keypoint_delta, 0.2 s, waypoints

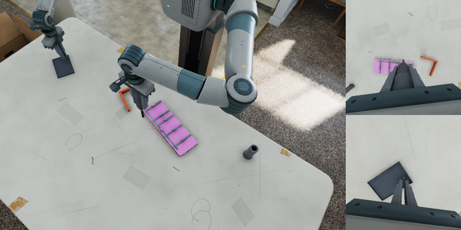R -606 1024 925, 0 100 0, 27 0 96, 8. L -108 797 479, 0 100 1, -80 0 60, 37. Base. Camera 1056, 3 88 47, 100 -3 0

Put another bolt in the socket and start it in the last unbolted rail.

R495511501497501496502501504 L500499500529499478471499522 B500500500
